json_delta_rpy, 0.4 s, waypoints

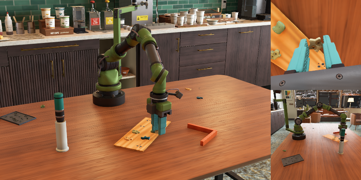R 367 -390 53, 0 0 -100, 80 -60 0, 29. Camera 664 -1599 605, -29 91 -30, 95 31 0

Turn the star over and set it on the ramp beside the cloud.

{"arm": {"position": {"x": -47.1, "y": -59.0, "z": -8.3}, "rotation": {"roll": 0.1, "pitch": 0.0, "yaw": -5.3}, "grip": 0.27}}
